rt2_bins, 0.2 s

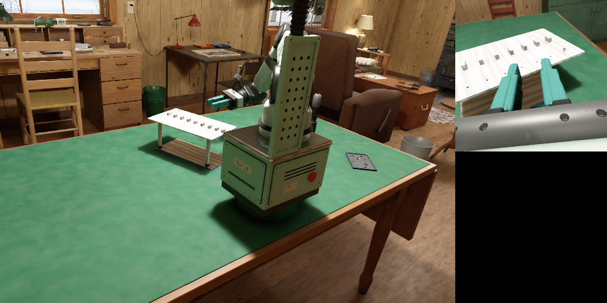R 478 -112 938, 12 98 -15, 99 -10 10, 28. Camera -661 738 1392, 69 -58 -42, -61 -79 8

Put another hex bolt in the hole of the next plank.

0 98 102 123 103 120 144 179
